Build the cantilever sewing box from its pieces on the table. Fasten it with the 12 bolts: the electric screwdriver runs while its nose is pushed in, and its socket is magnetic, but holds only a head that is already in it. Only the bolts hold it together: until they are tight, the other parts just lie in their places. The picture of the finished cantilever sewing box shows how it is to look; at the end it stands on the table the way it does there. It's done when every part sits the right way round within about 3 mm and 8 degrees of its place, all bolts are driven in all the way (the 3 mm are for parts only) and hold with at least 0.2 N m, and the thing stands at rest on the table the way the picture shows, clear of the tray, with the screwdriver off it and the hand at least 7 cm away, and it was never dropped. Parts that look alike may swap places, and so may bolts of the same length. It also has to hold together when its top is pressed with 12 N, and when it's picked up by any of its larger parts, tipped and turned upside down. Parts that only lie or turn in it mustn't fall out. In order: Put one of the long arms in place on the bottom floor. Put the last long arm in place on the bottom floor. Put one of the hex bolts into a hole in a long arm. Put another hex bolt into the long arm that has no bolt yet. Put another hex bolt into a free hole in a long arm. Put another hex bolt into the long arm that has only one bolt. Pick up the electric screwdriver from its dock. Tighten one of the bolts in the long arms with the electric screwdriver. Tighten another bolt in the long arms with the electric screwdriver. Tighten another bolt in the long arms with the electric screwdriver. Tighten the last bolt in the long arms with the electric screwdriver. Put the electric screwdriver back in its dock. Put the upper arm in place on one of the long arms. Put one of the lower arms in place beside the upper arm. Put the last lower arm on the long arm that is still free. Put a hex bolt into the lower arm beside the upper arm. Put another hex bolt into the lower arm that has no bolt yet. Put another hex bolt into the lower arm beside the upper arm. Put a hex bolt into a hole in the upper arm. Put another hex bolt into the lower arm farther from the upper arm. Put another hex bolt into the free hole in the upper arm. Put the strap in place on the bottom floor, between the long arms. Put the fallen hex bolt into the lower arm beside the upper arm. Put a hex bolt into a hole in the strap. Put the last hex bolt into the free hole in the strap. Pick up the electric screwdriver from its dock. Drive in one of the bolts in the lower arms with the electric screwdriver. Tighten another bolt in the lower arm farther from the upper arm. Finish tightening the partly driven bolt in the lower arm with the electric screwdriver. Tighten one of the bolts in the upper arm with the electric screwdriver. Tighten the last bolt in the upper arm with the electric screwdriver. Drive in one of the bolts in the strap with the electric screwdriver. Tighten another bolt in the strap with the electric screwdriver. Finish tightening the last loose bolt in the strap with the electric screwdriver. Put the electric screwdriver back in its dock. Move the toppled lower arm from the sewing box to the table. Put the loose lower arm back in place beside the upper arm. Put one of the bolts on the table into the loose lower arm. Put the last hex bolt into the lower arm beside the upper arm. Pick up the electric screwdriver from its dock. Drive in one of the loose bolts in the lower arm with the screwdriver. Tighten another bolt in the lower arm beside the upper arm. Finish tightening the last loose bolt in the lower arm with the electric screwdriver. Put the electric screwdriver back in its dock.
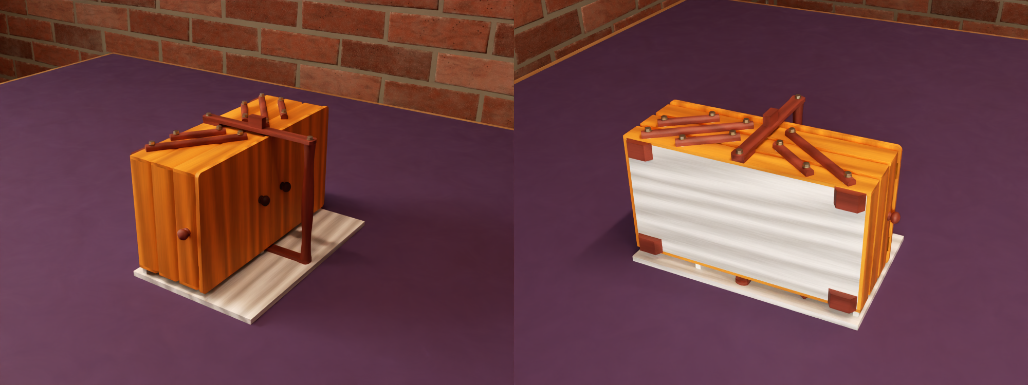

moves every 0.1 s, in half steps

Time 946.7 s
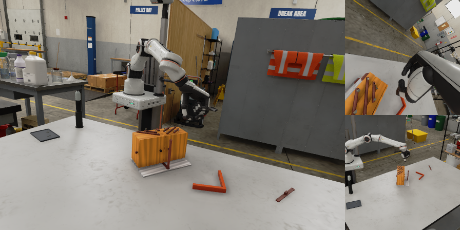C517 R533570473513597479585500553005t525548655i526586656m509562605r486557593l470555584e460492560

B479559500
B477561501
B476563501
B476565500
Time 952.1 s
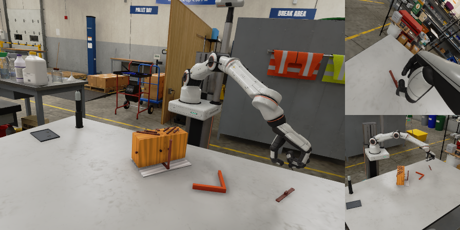C517 R624596425497600498594502466005t525548655i526586656m509562605r486557593l470555584e563501528

R476536471500536500500
R478534474499536502500
R478534474500534500500
R476536473498534499500
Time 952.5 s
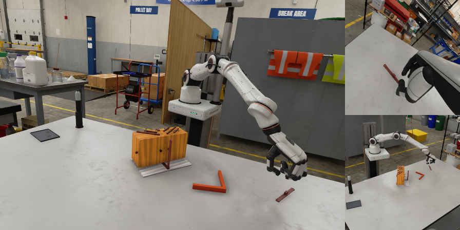C517 R620603419497600500584502445005t525548655i526586656m509562605r486557593l470555584e562504527

R476538473498536499500
R478538474499534498500
R479538476497530497500
R483534485496520499500
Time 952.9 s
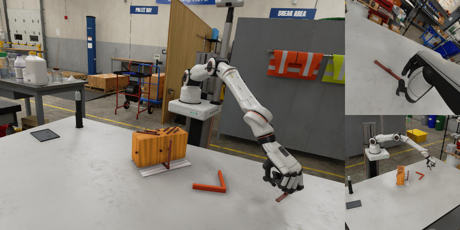C517 R614613412500600501566501425005t525548655i526586656m509562605r486557593l470555584e562508525

R489526493496512501500
R496512499496506501500
R499502502
R499496502
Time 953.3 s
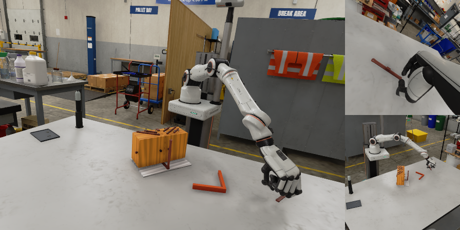C517 R614616411500600500563500422005t525548655i526586656m509562605r486557593l470555584e562509525

R499498502500500500500
hold
hold
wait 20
R503498505t500502500i499500500
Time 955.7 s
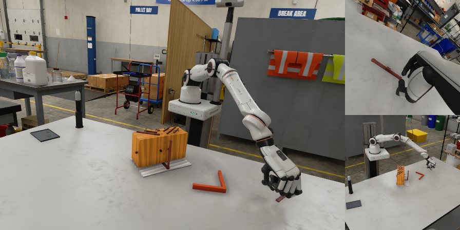C517 R614616411500600500563500422005t525548655i526586656m509562605r486557593l470555584e562509525

R516496510t500501500i500499500
R528494518
R542496523500502500500i500499500
R547500527
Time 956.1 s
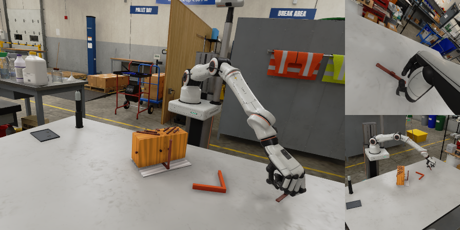C517 R621616415500600500562500421004t525549655i525585656m509562605r486557593l470555584e565508526

R545502526500502500500
R536506522499502502500
R524510512
R516512510500502500500
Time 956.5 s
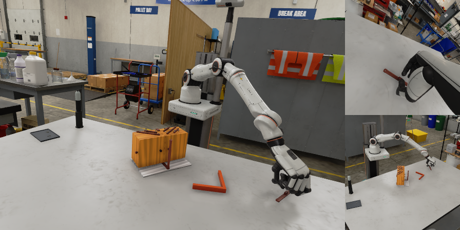C517 R628619418499600500561501421003t525549655i525585656m509562605r486557593l470555584e569507528

R507510506
R501506504t500503500i500497500
Rt500504500i501495500
R499500502t500504500
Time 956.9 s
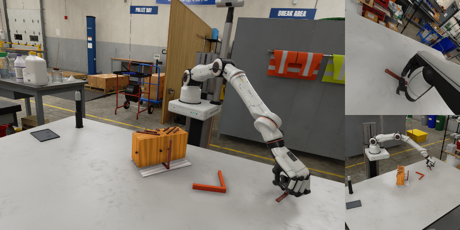C517 R629620419499600500560500420000t525551655i526583656m509562605r486557593l470555584e570508528

R499498502t500504500i501495500
Rt500503500i500495500
Rt500503500i500495500
Rt500504500i500495500
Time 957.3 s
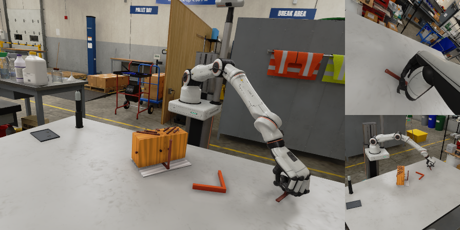C517 R629620419499600500560500420000t525554655i526578657m509561605r486557593l470555584e570508528

Rt500501499i500499499m500500499r500500499l500500499
Rt500501498m500500497r500500497l500501497
Rm500500496r500500496
Rm500500496r500501496l500501497
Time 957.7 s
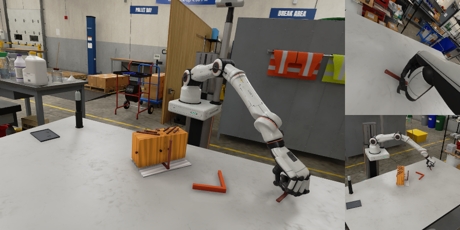C517 R629620419499600500560500420000t524554655i526578657m509562602r486557591l470556582e570508528

Rt500502499i500498499m500500497
Rm500500498r500501498l501500498
Rm500500498
hold
hold
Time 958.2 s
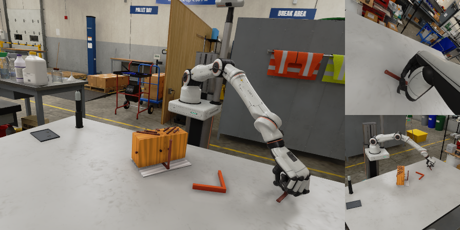C517 R629620419499600500560500420000t524554654i526578657m509562599r486558588l470557579e570508528

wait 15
R499494502
R499482504t501503499i501497499m500500499r499500499l500500499
R495466505500498500500m500501498r499501498l500501498
R480458505501492502500
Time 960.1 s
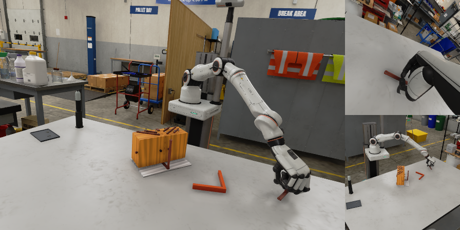C517 R628617419499600500561500421000t524554655i527577657m509562597r486558587l470557578e570506529

R461458506504488507500r500501498
R442460510508484510500m500500499
R429460513510480511500
R417458518512478509500
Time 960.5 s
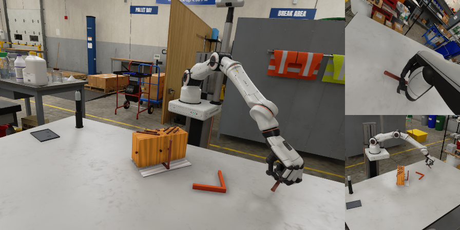C517 R616608421493600503570508429000t524554655i527577657m509563596r486559585l470558577e564500529

R413456523513476507500
R409454524513474505500
R409454524514472504500
R409454526514472504500
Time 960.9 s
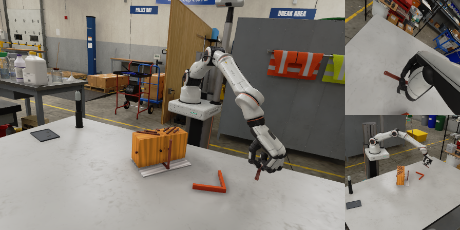C517 R600600425488599508580515442000t524554655i527577657m509563596r486559585l470558577e555494529

R411452526512472501500
R410452528511472499500
R406456529509472496500
R407458532510472494500
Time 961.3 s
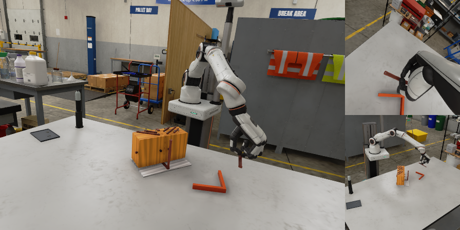C517 R578589431486598511592517464000t524554655i527577657m509563596r486559585l470558577e545490530

R407462534508472494500
R407462532506470493500
R407464534506470493500
R406466536504470493500
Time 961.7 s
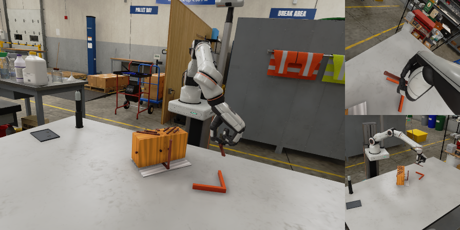C517 R558581438488599511598513486000t524554655i527577657m509563596r486559585l470558577e535488531

R406466536502470492500
R402470535502470492500
R398476534500470492500
R397482538500470492500
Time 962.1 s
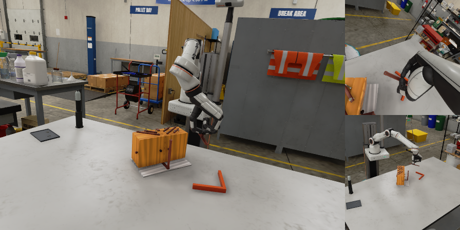C517 R537575445493600507599507508000t524554655i527577657m509563596r486559585l470558577e525487532

R399484540498470493500
R402490543498470493500
R402492545497468495500
R410498543499470496500
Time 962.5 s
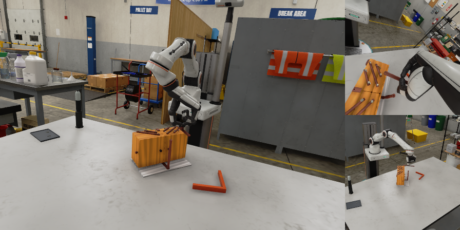C517 R515572453497600501595502531000t524554655i527577657m509563596r486559585l470558577e516488534

R422504540499474496500
R435512535501480498500
R449516530500484500500
R470524519500488500500
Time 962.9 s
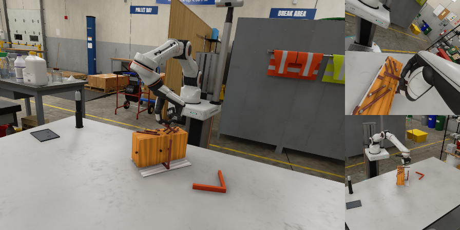C517 R501574460500600499589500546000t524554655i527577657m509563596r486559585l470558577e510490535

R488528507
R495520503
hold
Rt501503499
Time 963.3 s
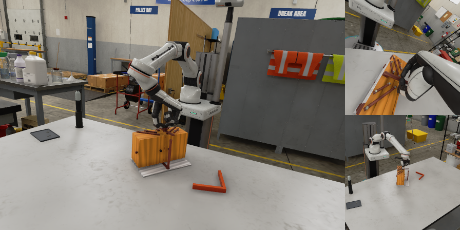C517 R499579461500600500588500548000t525554655i527577657m509563596r486559585l470558577e509492534

hold
hold
hold
hold
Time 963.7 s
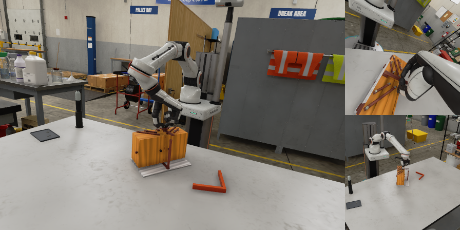C517 R499578461500600500588500548000t525554655i527577657m509563596r486559585l470558577e509492534

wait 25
R499502502
R498508501500502500500
R496514501500504500500
R495516503500506500500
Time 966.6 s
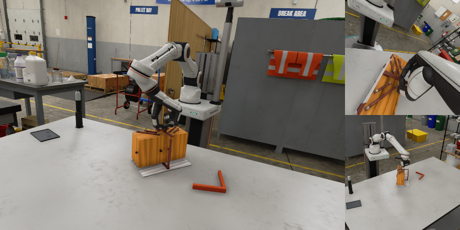C517 R499580460500600500588500547000t525554655i527577657m509563596r486559585l470558577e509493534

R497514503
R499508502
R499504502
hold
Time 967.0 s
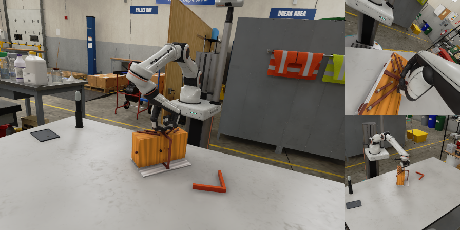C517 R498583460500600500589500545000t525554655i527577657m509563596r486559585l470558577e508494533

hold
hold
hold
hold
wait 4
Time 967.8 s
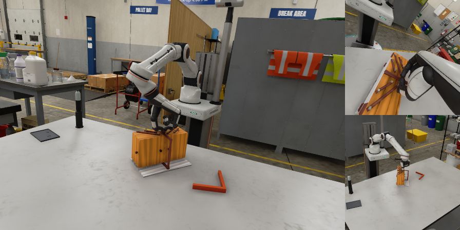C517 R498583460500600500589500545000t525554655i527577657m509563596r486559585l470558577e508494533

Rt500503499
hold
R499498502
R499496502
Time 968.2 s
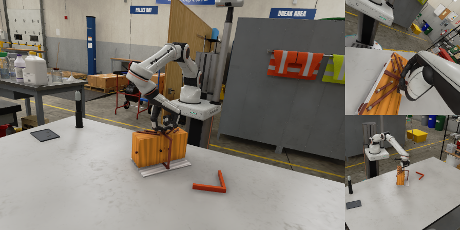C517 R498583460500600500589500545000t525554655i527577657m509563596r486559585l470558577e508494533

R501494504
hold
R499496504500498500500
R499500502
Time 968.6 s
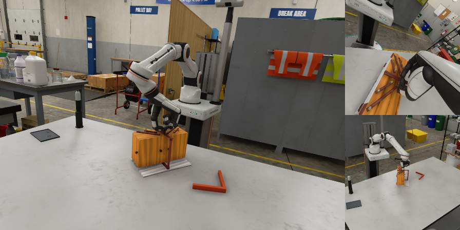C517 R498582461500600500589500546000t525554655i527577657m509563596r486559585l470558577e508493534

R501504502
hold
hold
hold
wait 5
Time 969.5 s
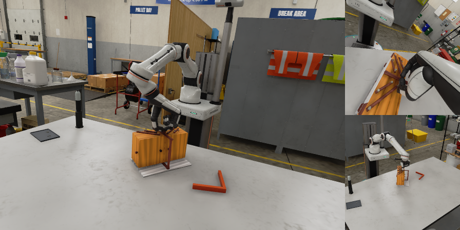C517 R499583460500600500589500546000t525554655i527577657m509563596r486559585l470558577e509494533

hold
hold
hold
R499496502
R499494504
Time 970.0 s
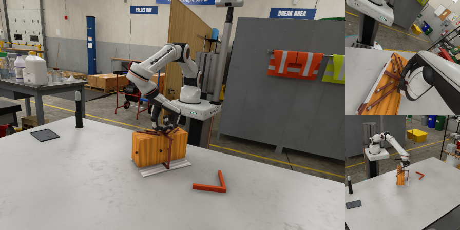C517 R499583460500600500589500546000t525554655i527577657m509563596r486559585l470558577e508494533

R499494504498504499500
R499498502
R499502502500502500500
R499504502
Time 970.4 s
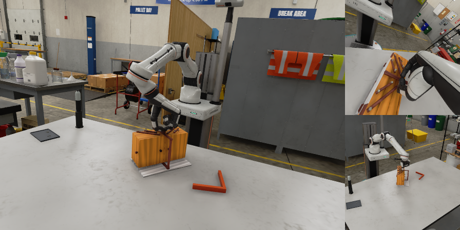C517 R499583460500600500590500544000t525554655i527577657m509563596r486559585l470558577e508493534

hold
hold
hold
hold
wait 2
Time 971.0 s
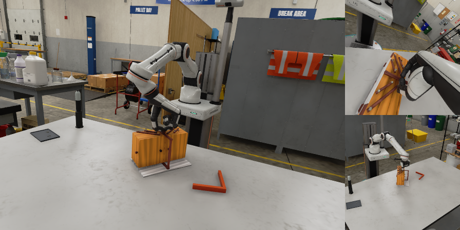C517 R498583460500600500590500544000t525554655i527577657m509563596r486559585l470558577e508493534

hold
hold
hold
hold
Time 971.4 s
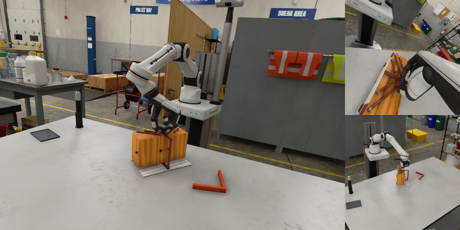C517 R498583460500600500590500544000t525555655i527577657m509563596r486559585l470558577e508493534

Rt500501500i500499500
Rt500499500i500501500
hold
Rt500497500i500503500
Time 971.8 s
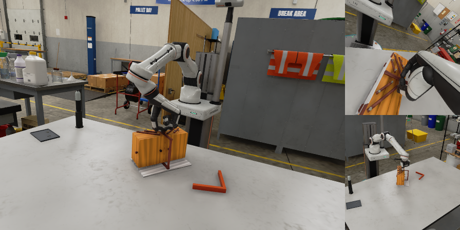C517 R498583461500600500590500544000t524554655i527577657m509563596r486559585l470558577e508493534

Rt500497500i500503500
Rt500497500i499504500m500500501r500500501
Rt500499500m500499505r500499504l500499503
Rm499499507r500498506l500498505
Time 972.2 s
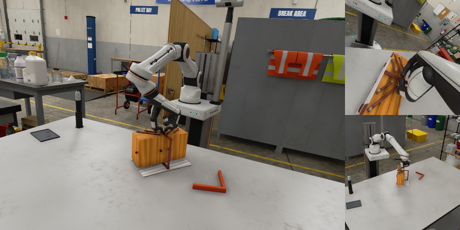C517 R498583461500600500590500544000t524551655i526582657m509562597r486559586l470557578e508493534

R499494502m499500503r500498506l500498506
R499488502t500499500i500501500m500500503r500499505
R500482500t500498500i499502500m500500503l500500502
R502476499m500500503l500500501
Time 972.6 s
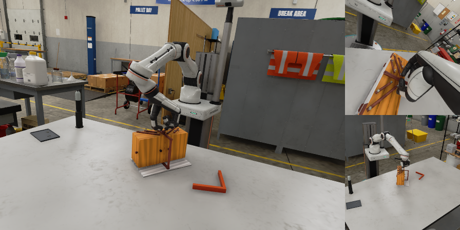C517 R498581460500600500590500544001t524550655i526583657m509561603r486557593l470555584e508493534

R506474491m500501503
R511478480t500499500
R512486476
R511494480
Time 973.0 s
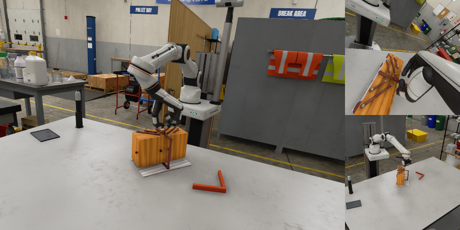C517 R501577456500600500590500544003t524549655i525585657m509562605r486557593l470555584e509496532

R507498489
R503498495
hold
hold
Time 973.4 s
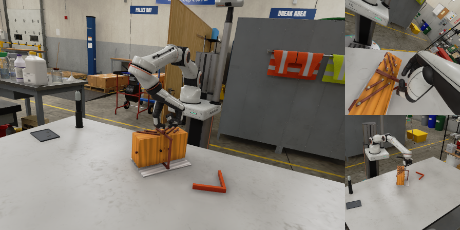C517 R502577454500600500590500544003t524549655i525585657m509562605r486557593l470555584e510499531

hold
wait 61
R503496505501500502500t500504500i501495500
R510488511504496507500t500505500
R516484517509490515500t500505500i501494500
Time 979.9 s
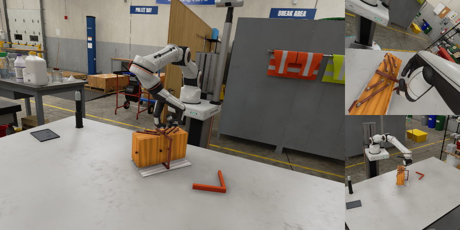C517 R502576455498600501589502545000t524552655i526581657m509562605r486557593l470555584e511498531

R524488521513486520500t500504500i500494500
R529496524517484523500t500503500i500494500
R530498526516484525500t500503500
R530498528516486525500t500504500
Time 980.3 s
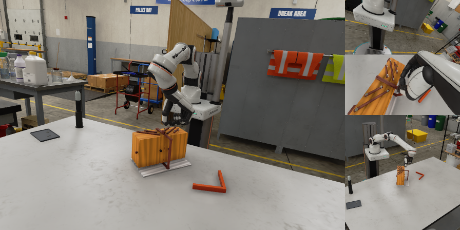C517 R507575460480597511582510556000t524556655i526575658m509562605r486557593l470555584e519495529

R529500530519486523500t500500499i500498499
R531502533519486523500t500501499i500497498m500500498r500500498l500500498
R535504534519486523500m500500496r500500497l500501497
R536504536519486523500m500500496r500501496
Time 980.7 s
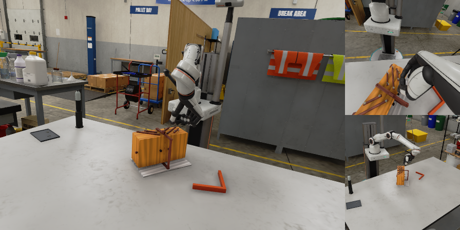C517 R513575467461590520573516566000t524556654i526574657m509562603r486557592l470556583e529494528

R533510533516486525500i500498499m500500497l500501498
R528516528513488522500
R516522519507492512500r500500499l500500499
R504522509m500500499
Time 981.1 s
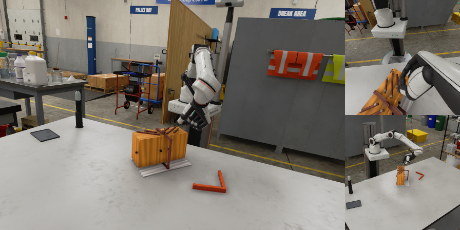C517 R518577472447581524564520574000t524556654i527574657m509562601r486558589l470557581e536494528

R497512503
hold
R501498502500500500500
hold
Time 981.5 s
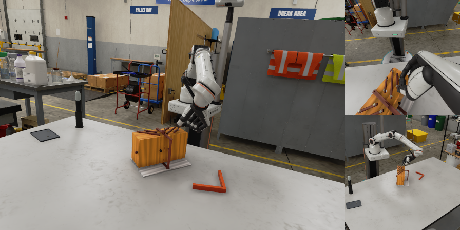C517 R518580472446580525564520574000t524556655i527574657m509562600r486558589l470556580e536495527

hold
hold
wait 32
R494498507
R488500515
